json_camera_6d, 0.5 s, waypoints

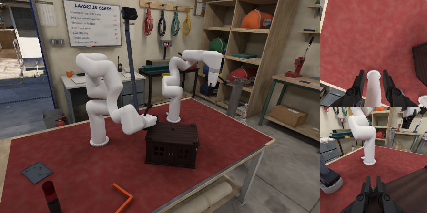R -39 73 1125, 47 -14 87, 87 22 -44, 13. L 385 -118 1317, -5 91 42, -44 36 -82, 40. Camera 762, 5 -90 -42
{"right": {"position": [-0.039, 0.073, 1.125], "rotation": [0.131, -0.965, -0.226, 0.871, 0.221, -0.439], "gripper": 0.013}, "left": {"position": [0.385, -0.118, 1.317], "rotation": [0.895, 0.225, -0.386, -0.444, 0.359, -0.821], "gripper": 0.040}}

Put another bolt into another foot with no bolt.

{"right": {"position": [-0.132, 0.126, 0.974], "rotation": [0.524, -0.845, -0.108, 0.727, 0.509, -0.460], "gripper": 0.013}, "left": {"position": [0.385, -0.118, 1.317], "rotation": [0.895, 0.225, -0.386, -0.444, 0.359, -0.821], "gripper": 0.040}}
